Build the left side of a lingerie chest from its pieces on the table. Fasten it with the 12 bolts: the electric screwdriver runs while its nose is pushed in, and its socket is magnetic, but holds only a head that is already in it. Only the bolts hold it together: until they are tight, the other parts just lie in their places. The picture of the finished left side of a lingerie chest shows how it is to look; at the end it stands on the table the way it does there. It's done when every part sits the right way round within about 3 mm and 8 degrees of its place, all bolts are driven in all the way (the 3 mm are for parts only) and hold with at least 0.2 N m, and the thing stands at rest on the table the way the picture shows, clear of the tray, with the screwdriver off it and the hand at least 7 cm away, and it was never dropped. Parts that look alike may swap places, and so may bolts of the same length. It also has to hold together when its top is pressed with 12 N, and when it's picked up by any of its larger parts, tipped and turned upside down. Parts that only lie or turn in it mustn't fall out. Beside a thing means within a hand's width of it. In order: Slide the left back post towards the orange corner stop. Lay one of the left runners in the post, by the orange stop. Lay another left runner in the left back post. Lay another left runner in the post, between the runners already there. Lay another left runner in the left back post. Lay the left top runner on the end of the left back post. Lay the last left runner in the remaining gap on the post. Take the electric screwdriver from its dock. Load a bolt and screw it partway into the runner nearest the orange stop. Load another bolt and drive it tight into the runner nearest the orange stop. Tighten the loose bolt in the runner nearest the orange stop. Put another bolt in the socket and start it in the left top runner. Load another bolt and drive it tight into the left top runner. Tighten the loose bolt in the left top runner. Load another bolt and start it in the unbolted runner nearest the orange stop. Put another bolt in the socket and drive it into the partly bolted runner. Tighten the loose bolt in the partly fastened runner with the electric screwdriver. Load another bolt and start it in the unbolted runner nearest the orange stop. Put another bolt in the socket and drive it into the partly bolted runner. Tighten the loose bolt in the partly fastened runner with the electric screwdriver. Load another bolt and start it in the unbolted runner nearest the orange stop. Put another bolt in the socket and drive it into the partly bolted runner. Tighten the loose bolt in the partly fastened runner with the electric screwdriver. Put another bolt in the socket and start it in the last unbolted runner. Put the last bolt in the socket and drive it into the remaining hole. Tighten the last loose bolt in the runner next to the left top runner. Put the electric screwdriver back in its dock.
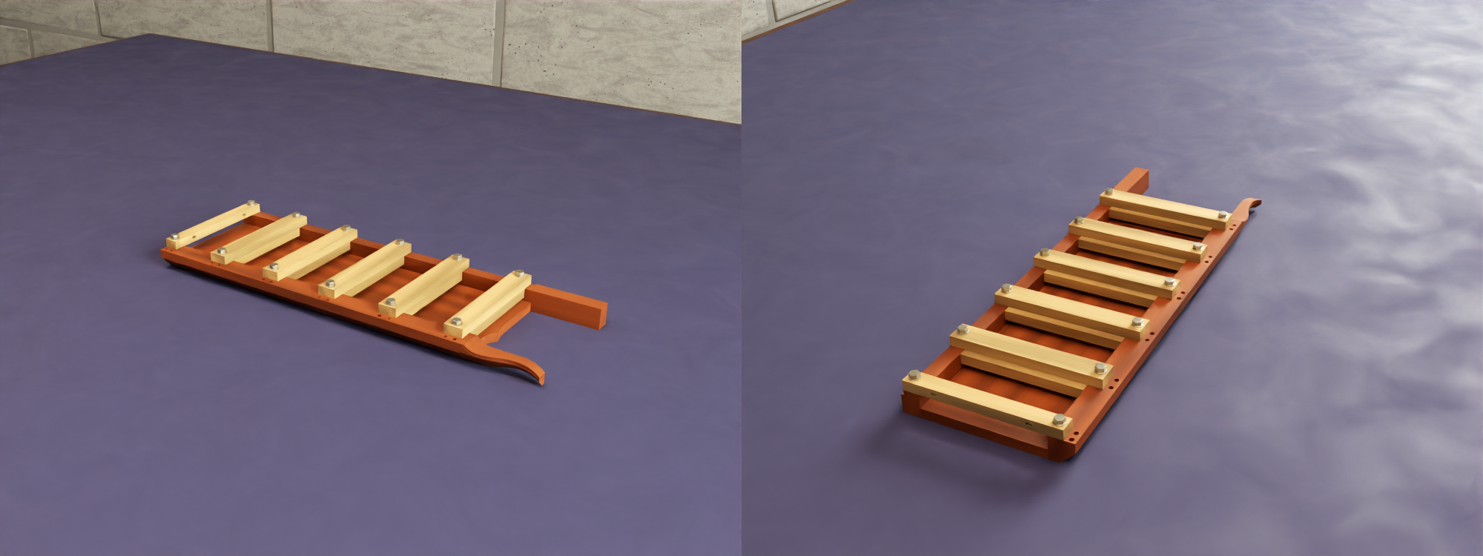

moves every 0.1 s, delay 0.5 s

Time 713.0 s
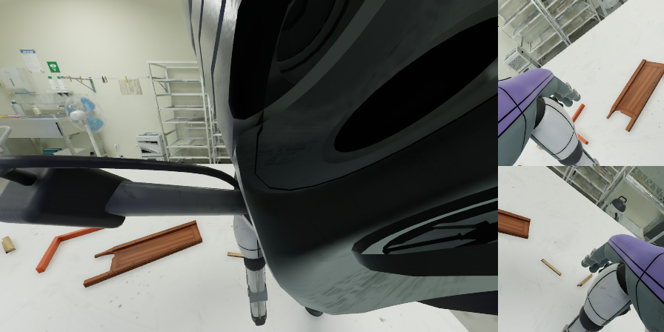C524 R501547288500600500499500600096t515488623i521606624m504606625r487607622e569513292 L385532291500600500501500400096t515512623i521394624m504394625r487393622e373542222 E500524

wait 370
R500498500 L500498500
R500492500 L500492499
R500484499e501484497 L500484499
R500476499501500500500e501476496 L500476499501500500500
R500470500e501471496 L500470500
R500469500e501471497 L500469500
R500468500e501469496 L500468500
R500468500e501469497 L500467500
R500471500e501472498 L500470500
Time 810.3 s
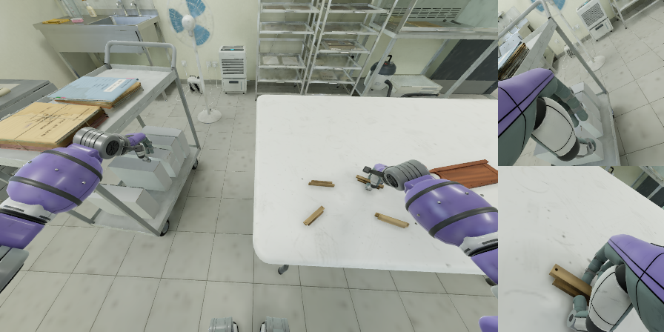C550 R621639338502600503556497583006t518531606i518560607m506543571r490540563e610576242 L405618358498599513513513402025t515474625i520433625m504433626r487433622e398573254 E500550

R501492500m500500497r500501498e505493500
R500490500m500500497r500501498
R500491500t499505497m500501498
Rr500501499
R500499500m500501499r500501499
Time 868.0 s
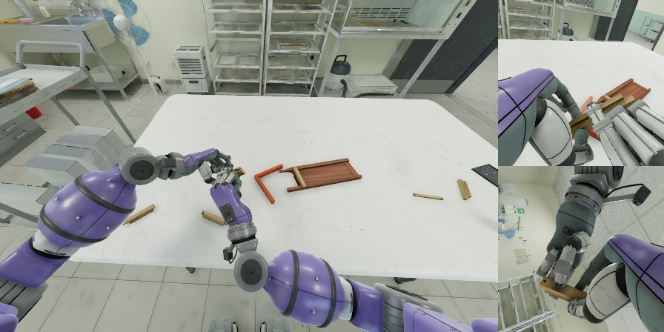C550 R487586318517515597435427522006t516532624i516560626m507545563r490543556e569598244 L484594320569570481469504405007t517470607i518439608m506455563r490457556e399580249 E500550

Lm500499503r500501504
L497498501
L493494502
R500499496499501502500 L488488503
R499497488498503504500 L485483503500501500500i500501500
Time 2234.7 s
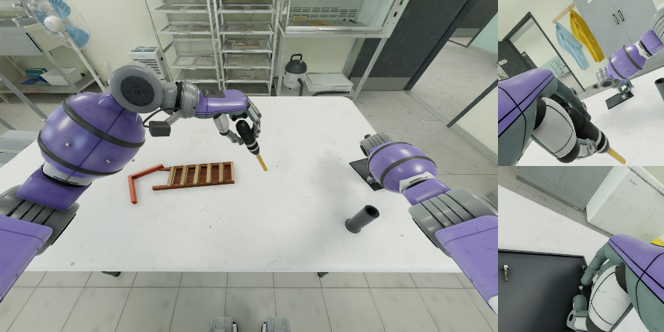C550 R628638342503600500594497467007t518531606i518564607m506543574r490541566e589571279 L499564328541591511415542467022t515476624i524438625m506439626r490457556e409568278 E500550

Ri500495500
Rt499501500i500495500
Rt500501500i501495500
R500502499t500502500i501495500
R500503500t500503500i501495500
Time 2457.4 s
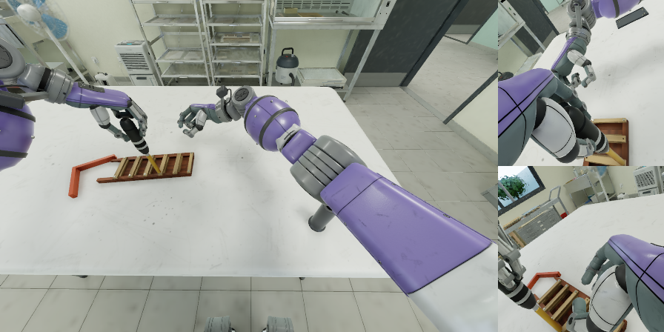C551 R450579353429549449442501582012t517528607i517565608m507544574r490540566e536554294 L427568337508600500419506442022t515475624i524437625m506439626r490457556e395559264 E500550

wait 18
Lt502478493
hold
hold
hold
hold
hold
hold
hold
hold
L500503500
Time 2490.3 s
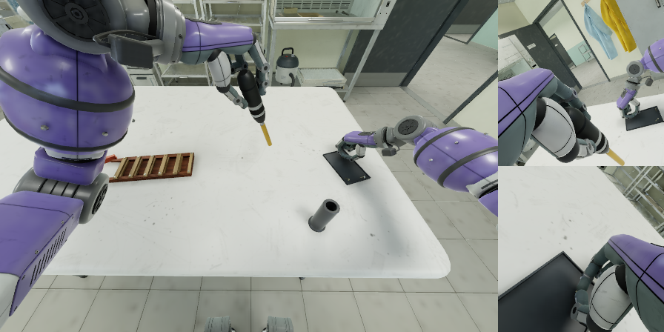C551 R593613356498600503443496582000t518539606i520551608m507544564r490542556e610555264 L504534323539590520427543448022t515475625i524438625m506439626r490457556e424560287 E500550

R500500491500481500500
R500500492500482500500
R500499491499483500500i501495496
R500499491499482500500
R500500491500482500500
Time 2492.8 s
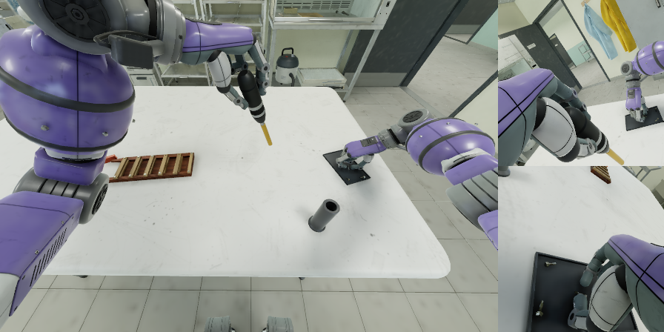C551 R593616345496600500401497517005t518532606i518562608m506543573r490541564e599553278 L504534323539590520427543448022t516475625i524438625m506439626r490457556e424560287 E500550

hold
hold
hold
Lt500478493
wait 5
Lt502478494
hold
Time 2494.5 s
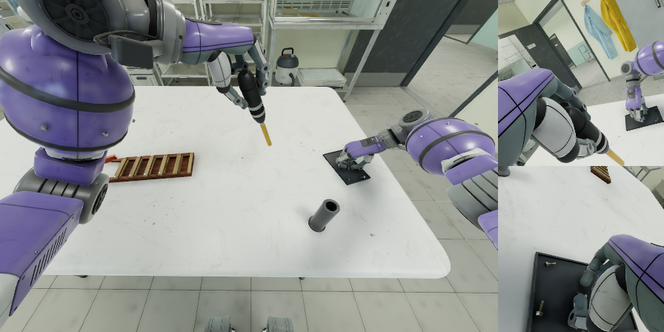C551 R593616345496600500401497517005t518532606i518562608m506543574r490541566e599553278 L504534323539590520427543448022t515475624i524438625m506439626r490457556e424560287 E500550

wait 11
L499499499t501478493
R500498500 L494499495
R500495500 L489499490501500500500
R500491500 L488499488
R500487500 L489498490t501478494
R500484499
R500482499 L498499498
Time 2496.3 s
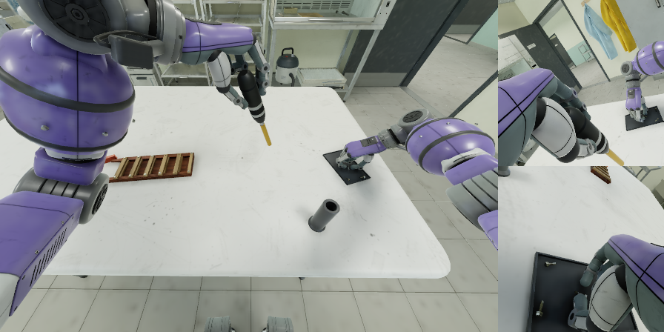C551 R593616345496600500401497517005t518532606i518562608m506543574r490541566e599553277 L504534323539590520427543448022t515475624i523438625m505439626r490457556e423560287 E500550

R500483499500503501500
R500485500500506501500
R501492500500512500500
R500497500499516500500
R500500499499519501500
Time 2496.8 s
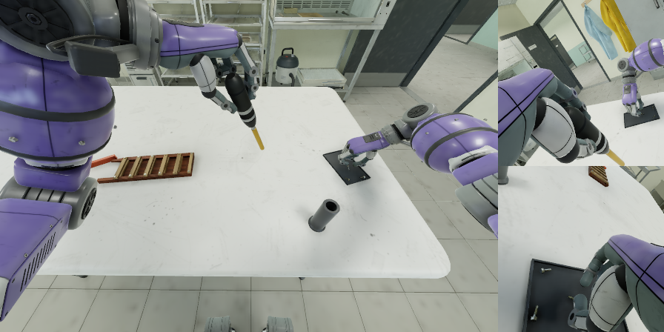C551 R593610345497600500401497517005t518532606i518562608m506543574r490541566e602551275 L499533319539590520427544448022t515475624i523438625m505439626r490457556e420561285 E500550

R500500499499520501500e516499479
R501500499499521501500
R501500499499520501500
R500501499499519500500
R500501499499520500500
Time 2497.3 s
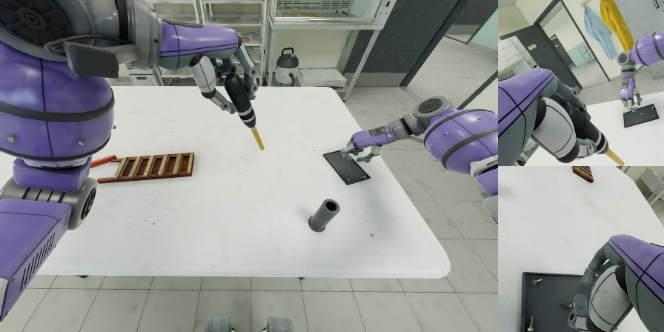C551 R593605345496600500406497534005t518532606i518562608m506543574r490541566e609551268 L499534318539590520427544448022t515475624i523438625m505439626r490457556e420561284 E500550

R500501500499520500500
R501502500499520500500
R500501500500520500500
R500501499500521500500
R500501499499520500500
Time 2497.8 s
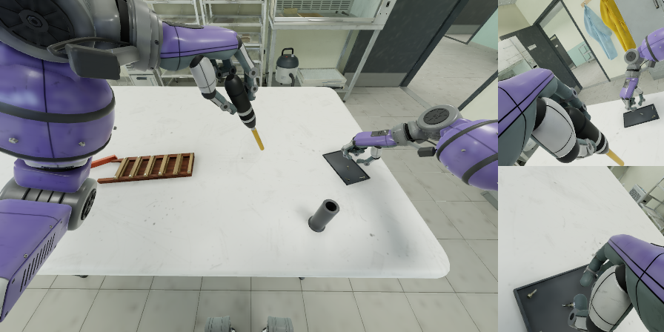C551 R590611347495600499421497562005t518532606i518562608m506543574r490541566e612556262 L497539320539590521427544447022t515475624i523438625m505439626r490457556e417566284 E500550

R500501500499520499500
R500501500499520499500
R500501499500520499500
R500501499500520499500
R500501499499520499500e502497499
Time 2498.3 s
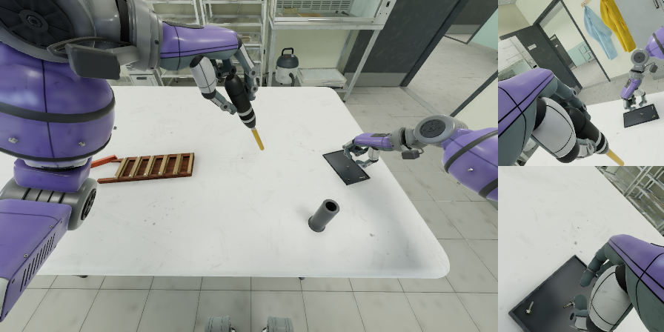C551 R591612346495600500452498588005t518532606i518562608m506543574r490541566e617554254 L497539319539590521427544447022t515475624i523438625m505439626r490457556e417566284 E500550

R501501499499521500500
R501500500500520500500
R500501500500520499500
R499502500499520499500
R499501500499521499500
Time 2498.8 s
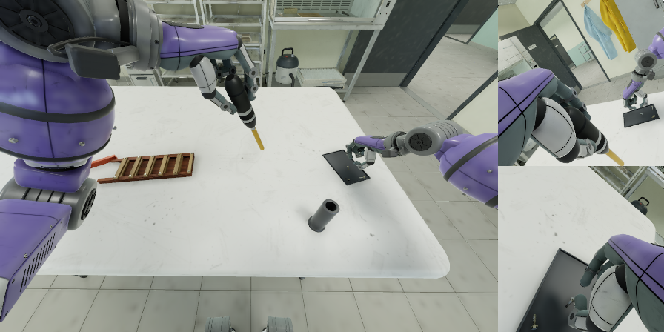C551 R591612346497600500482499598005t518532606i518562608m506543574r490541566e618553252 L497539319539590521427544447022t515475624i523438625m505439626r490457556e417566284 E500550

R499501500500520499500
R499501500500520498500
R499501500500520498500
R499501500500520499500
R500501500500520499500
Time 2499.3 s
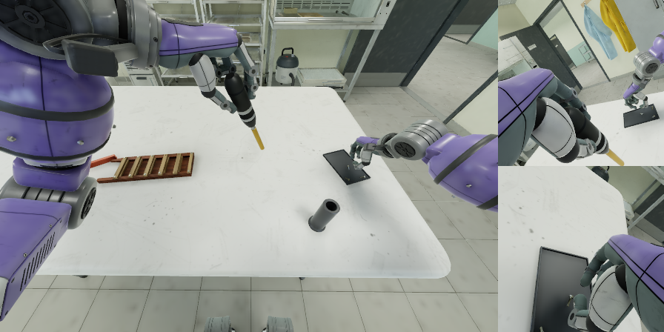C551 R594607344498600500523501597005t518532606i518562608m506543574r490541566e619549251 L499533318539590520427544448022t515475624i523438625m505439626r490457556e420560285 E500550

R500501500500520499500
R500501501500520498500
R499501500500520498500e488506514
R499501500501520499500
R499501499501519499500
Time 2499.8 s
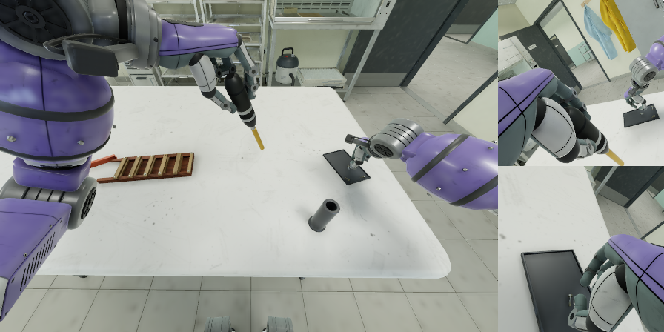C551 R594607344500600500556500583005t518532606i518562608m506543574r490541566e615554256 L499533318539590520427543448022t515475624i523438625m505439626r490457556e420560285 E500550

R499502499500518499500
R500501500500516499500
R500502500500514499500
R501505500501510499500
R500507500500506499500
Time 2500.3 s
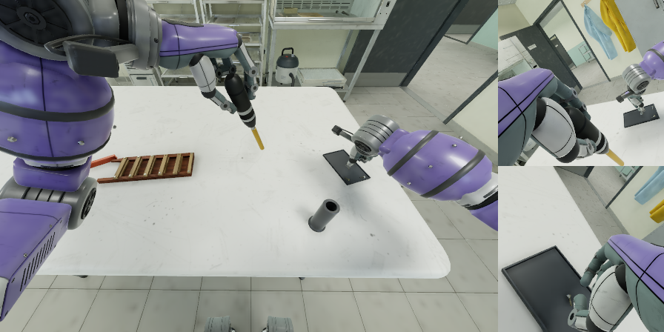C551 R594608344502600501582498558005t518532606i518562608m506543574r490541566e609558263 L499534318539590520427544448022t515475624i523438625m505439626r490457556e420561284 E500550

R499506500
R500502500500501500500
hold
hold
hold
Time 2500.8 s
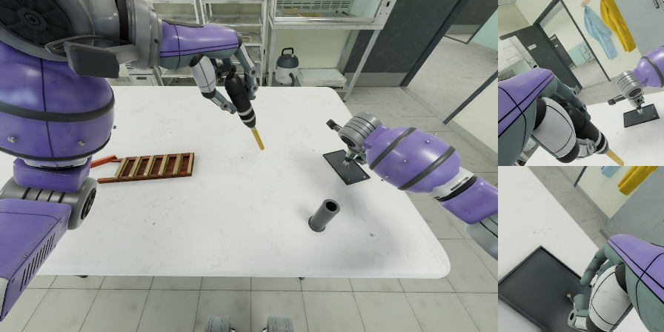C551 R594609344503600502593496536005t518532606i518562608m506543574r490541566e604561267 L499534318539590520427543448022t515475624i523438625m505439626r490457556e420561284 E500550

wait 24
R500501500 L501499501
R500504500500498500500 L505499504
R501508499500497500500 L510499507
R502510499500497500500 L511500507
R501510499500497500500 L509501506
R500508500 L505500504
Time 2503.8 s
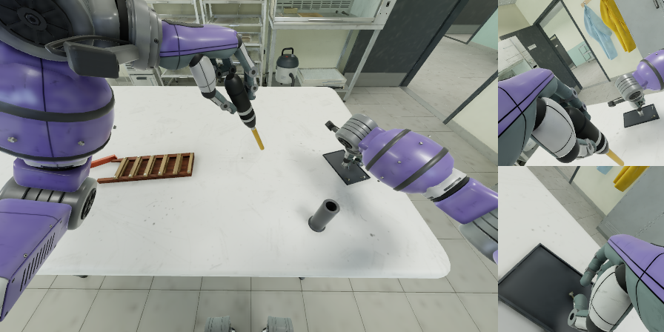C551 R594610344503600501594496535005t518532606i518562608m506543574r490541566e604561267 L499534318539590520427544448022t515475624i523438625m505439626r490457556e420561285 E500550

R500506500
R500505500
R500504500
R499503500
R499502500
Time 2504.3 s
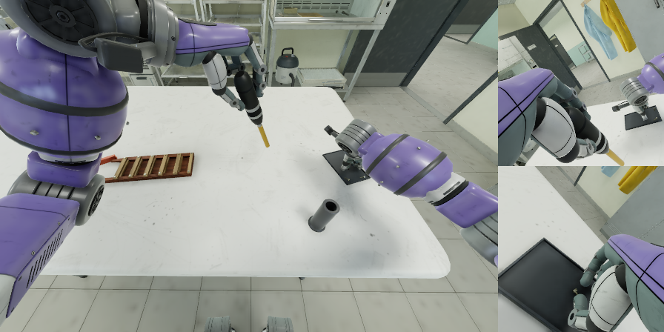C551 R594615344503600501592496540005t518532606i518562608m506543574r490541566e604562265 L503534322539590520426543448022t515475624i523438625m505439626r490457556e423560287 E500550

R500502499
Rt500499501
Ri500501500 L500500500
hold
hold
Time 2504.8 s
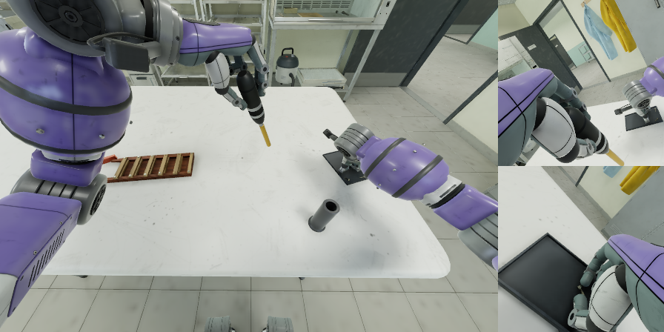C551 R594617344503600501592496540005t518532606i518562608m506543574r490541566e604563265 L504534322539590520427544448022t515475624i523438625m505439626r490457556e423560287 E500550

Ri499500501
Rt499498502
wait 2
Rt500502501i500497500
Rt500504500i501495500
hold
Rt500503500i501495500
R500502500i500495500 Lt502478494
hold
Rt500501500i500496500
Rt500502500i500497500
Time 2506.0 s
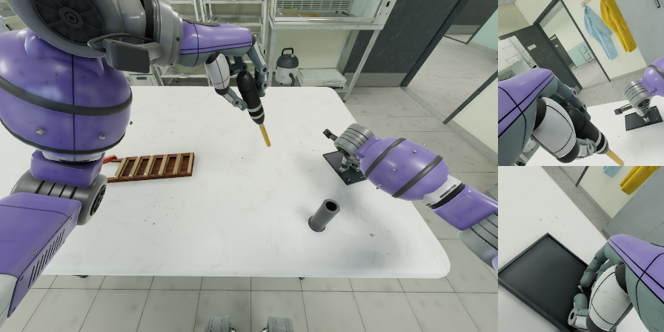C551 R594617344503600501592496540003t518534606i518560608m506543574r490541566e604563265 L504534322539590520427544448022t515475624i523438625m505439626r490457556e423560287 E500550

Rt500503500
R500500500t500504500
R499498500t500499500i500500501
R500496500t500501499i500497499m500500499r500500499
R500493500t501503498i501495497m500500497r500500497
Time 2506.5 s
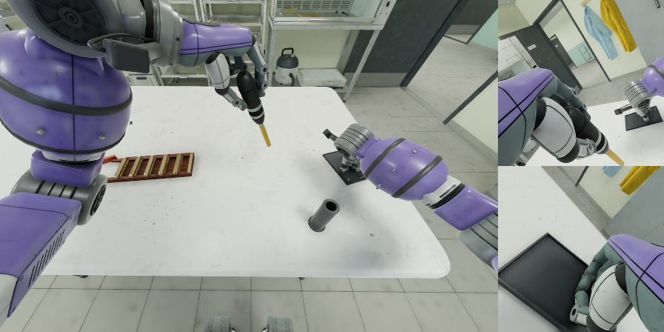C551 R594617344503600502592496540000t517537606i519553607m506543574r490541566e604563265 L504534322539590520427544448022t515475624i523438625m505439626r490457556e423560287 E500550

R500490499t501505498i501494497
R499490499t501505498m500500497r500500497e503493501
R499494500m500500497r500500497
Rm500500497
Rt501505498i501496498m500500497r500500497
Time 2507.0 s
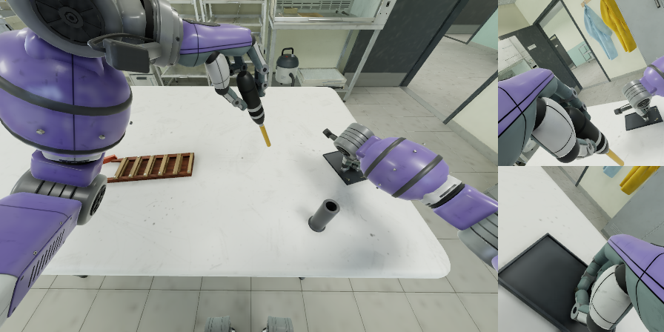C551 R594616344503600501592496540000t517539606i519553608m506543574r490541566e604563265 L504534322539590520427544448022t515475624i523438625m505439626r490457556e423560287 E500550

Rm500500497r500500497
Rm500500497
Ri501495497m500500497r499501498
Rt500505497r499501498
Rm500501498 Lt501478494
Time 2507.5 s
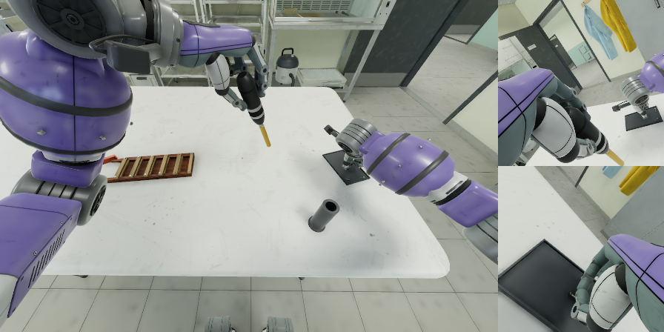C551 R591618346503600501591496541000t518540606i519550607m506543568r490541561e603567268 L501540323539590521427544447022t515475624i523438625m505439626r490457556e421566287 E500550

Rr500501499
Rm500501499r500502499
Rm500501499
hold
hold
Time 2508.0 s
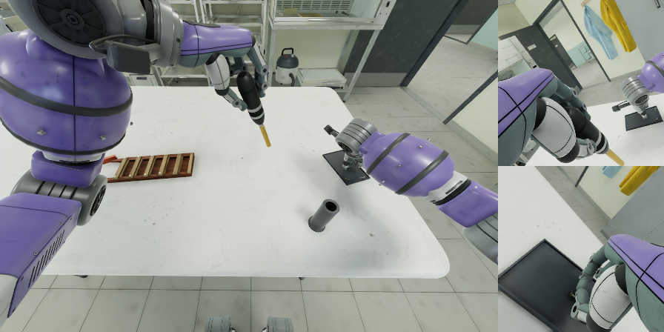C551 R591618346503600501591496541000t518540606i521550607m506543564r490542557e603567268 L501540323539590521427544447022t515475624i523438625m505439626r490457556e421566287 E500550

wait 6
R501499500t500503498i499498498m500500502r500499502
R501497500t500498500i498504500m500499507r500499505
R501496500t500493502i498510501m500499507r501497507
R500496500t500492502i498510501r500499507
Rt500494500m500500502r500499505
Rm500500502r500499504
Ri500501500m500500502
Rm500500502
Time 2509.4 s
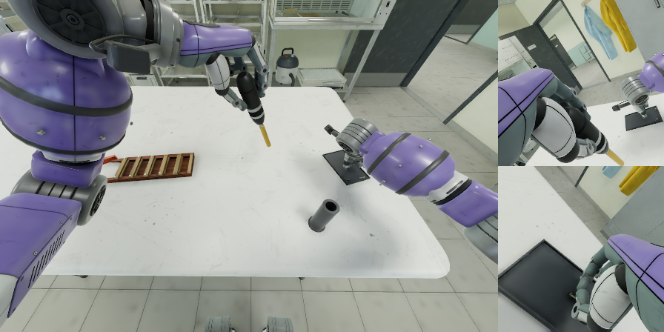C551 R591618346503600501591496541000t517540606i519551607m506545565r490543557e603566268 L501540323539590521427544447022t515475624i523438625m505439626r490457556e421566287 E500550

Rm500500502
Rm500500502
Rm500500502
hold
hold
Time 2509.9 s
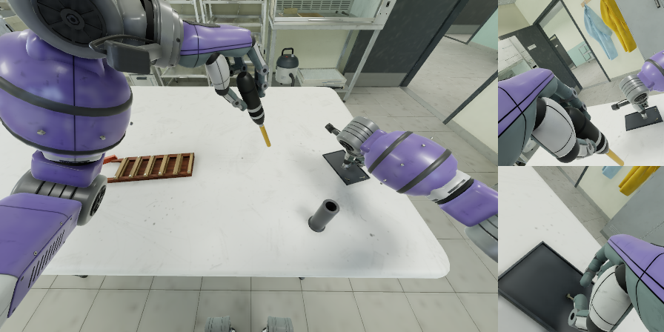C551 R591617346503600501591496541005t517532606i518562608m506544572r490540566e603566268 L501540323539590521427544447022t515475624i523438625m505439626r490457556e421566287 E500550

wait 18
Lt502478494
hold
Lm500512495
hold
hold
hold
hold
hold
hold
hold
hold
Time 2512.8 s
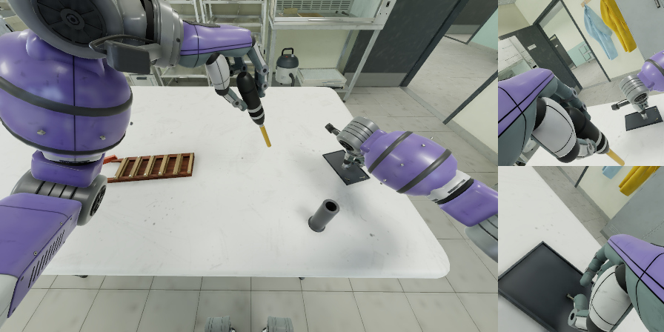C551 R591617346503600501591496541005t517532606i518562608m506544574r490540566e603566268 L501540323539590521427544447022t515475625i523438625m506439626r490457556e421566287 E500550

Lt501478494
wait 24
Lm500512494
hold
hold
Li499509497
hold
hold
hold
hold
hold
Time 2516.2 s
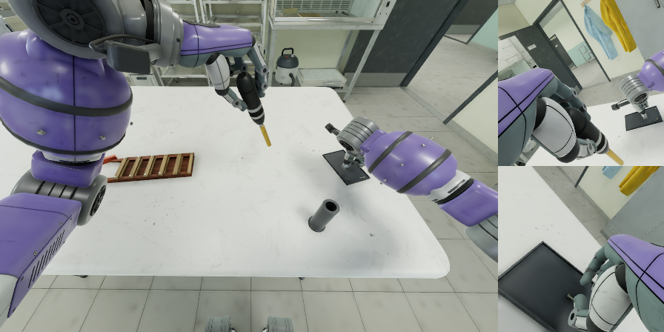C551 R591617346503600501591496541005t517532606i518562608m506544574r490540566e603566268 L501540323539590521427544447022t515476625i524438625m506439625r490457556e421566287 E500550

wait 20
Lt502477493
hold
hold
hold
hold
hold
hold
hold
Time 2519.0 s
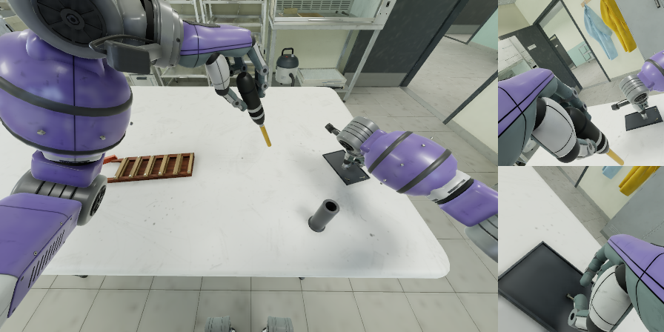C551 R591617346503600501591496541005t517532606i518562608m506544574r490540566e603566268 L501540323539590521427544447022t515476625i524438625m506439625r490457556e421566287 E500550

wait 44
Lm499511495
hold
hold
hold
hold
hold
hold
hold
hold
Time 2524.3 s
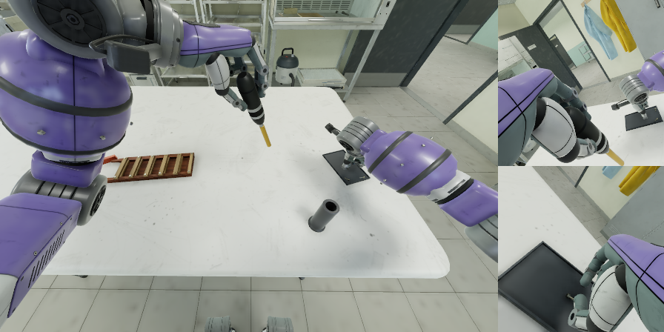C551 R591617346503600501591496541005t517532606i518562608m506544574r490540566e603566268 L501540323539590521427544447021t515475624i524438625m506439626r490457556e421566287 E500550

hold
hold
hold
hold
hold
hold
Lt501478493
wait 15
Lt500478494
hold
hold
hold
Lt502477494
hold
hold
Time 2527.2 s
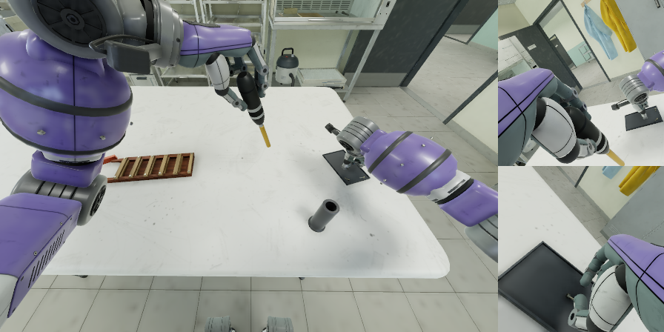C551 R591617346503600501591496541005t517532606i518562608m506544574r490540566e603566268 L501540323539590521427544447022t515475624i524438625m506439626r490457556e421566287 E500550

hold
hold
hold
hold
hold
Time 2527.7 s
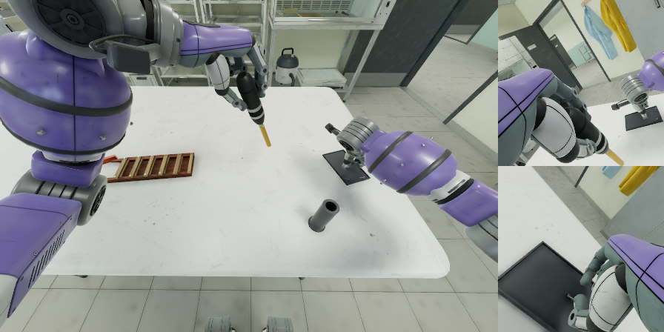C551 R591617346503600501591496541005t517532606i518562608m506544574r490540566e603566268 L501540323539590521427544447022t515476625i524438625m506439626r490457556e421566287 E500550

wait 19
Lt502477493
Li498509497
hold
hold
hold
hold
hold
hold
hold
hold
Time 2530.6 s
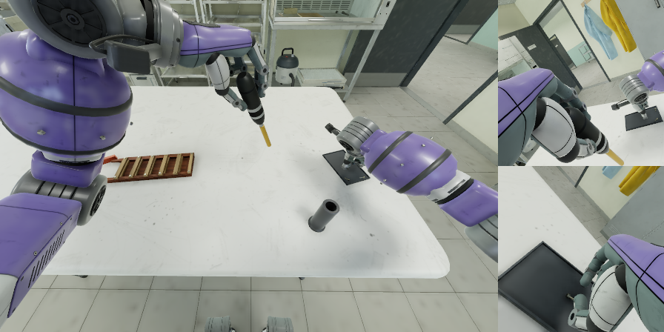C551 R591617346503600501591496541005t517532606i518562608m506544574r490540566e603566268 L501540323539590521427544447022t515475625i524438625m506439626r490457556e421566287 E500550

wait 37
Lt501477493 B500497500
B500490500
R501500499 B500481500
B500473500
B500469500
B500468500
B500470500
B500475500
B500482500
B500491500
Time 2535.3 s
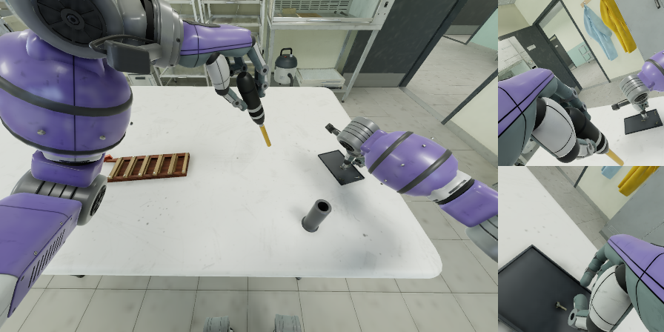C550 R595617342504600501592496539005t517532606i518562608m506544574r490540566e608566265 L505540321539590520426544448022t515475625i524438625m506439626r490457556e426566286 E500550

hold
hold
hold
hold
hold
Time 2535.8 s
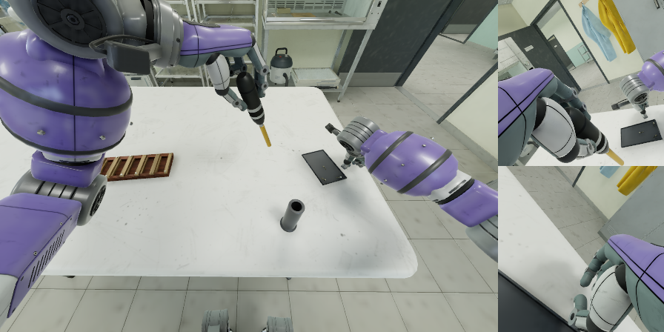C550 R594610345503600501591497541005t517532606i518562608m506544574r490540566e606559268 L504533322538590521427543447022t515475625i524438625m506439626r490457556e424559285 E500550

hold
hold
hold
hold
hold
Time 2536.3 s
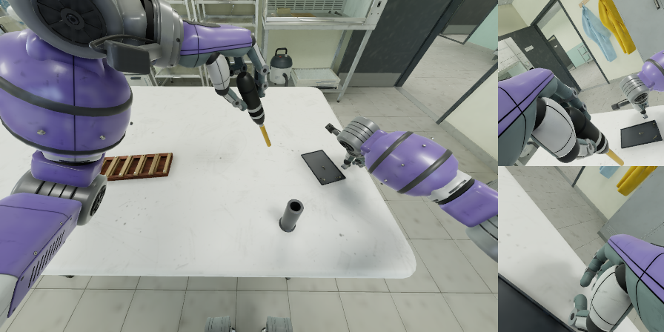C550 R593610345503600501591496541005t517532606i518562608m506544574r490540566e605559268 L503533322538590521427544447022t515475625i524438625m506439626r490457556e423559285 E500550

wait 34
R499500500500498500500t500495501i499504500 L496499498
R498499499501495499500t500492501i499507500 L485500494500498500500
R497497499502490498500 L473500488500496500500
R497495499503486498500t500496500 L463500482500494500500
R498493500503483497500 L460500480500493500500
R500491502503482497500 L464499483500494500500
R501490503503481497500 L470498487499495500500
R501490503502481497500 L477498491499497500500
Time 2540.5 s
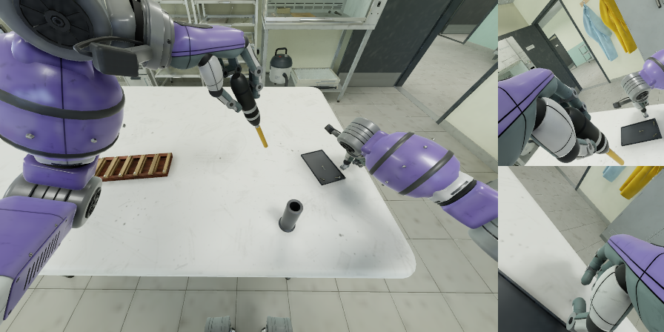C550 R593615341504600502589495546013t517527607i517566608m506544574r490540566e606565263 L499539316538590522429543445022t515475625i524438625m506439626r490457556e422565280 E500550

R501490502501481497500 L484499493
R501490502501481497500 L492499496500499500500
R501490503501481497500
R501491503501481497500
R500492503501482497500e510486491
